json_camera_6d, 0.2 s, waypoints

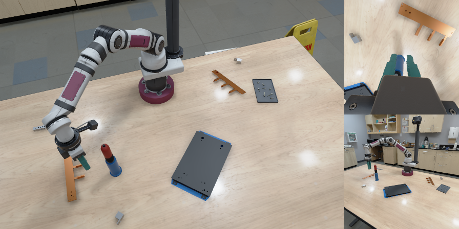R -296 167 892, 4 61 79, -59 -63 51, 21. Camera 972, -2 -59 -81
{"arm": {"position": [-0.296, 0.167, 0.892], "rotation": [-0.810, 0.488, -0.326, -0.585, -0.629, 0.512], "gripper": 0.021}}

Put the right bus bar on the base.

{"arm": {"position": [-0.346, 0.197, 0.954], "rotation": [-0.931, 0.304, -0.200, -0.363, -0.728, 0.582], "gripper": 0.014}}
